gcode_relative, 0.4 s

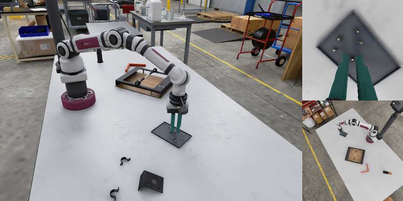R 375 -403 27, 0 0 -100, -95 31 0, 12. Camera 53 -998 575, 29 81 -52, 94 -33 1

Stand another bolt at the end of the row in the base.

G91 G1 X-0.3 Y-0.2 Z-8.9 A0.0 B0.0 C0.0 S22.3
